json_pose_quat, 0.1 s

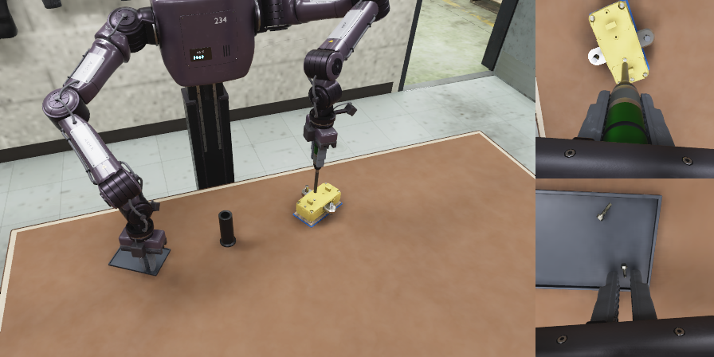R 541 -304 779, 6 -3 -100, 43 90 0, 11. L 476 214 977, 0 -3 -100, 100 0 0, 29. Base. Camera 1359 -214 1736, -72 23 -65, 31 95 -1
{"right": {"position": [0.541, -0.304, 0.779], "rotation": [0.034, 0.220, 0.975, -0.008], "gripper": 0.011}, "left": {"position": [0.476, 0.214, 0.977], "rotation": [0.009, 0.707, 0.708, -0.011], "gripper": 0.029}, "base": [0.000, 0.000, 0.000]}

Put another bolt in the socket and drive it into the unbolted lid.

{"right": {"position": [0.541, -0.303, 0.775], "rotation": [0.035, 0.220, 0.975, -0.008], "gripper": 0.008}, "left": {"gripper": 0.000}}
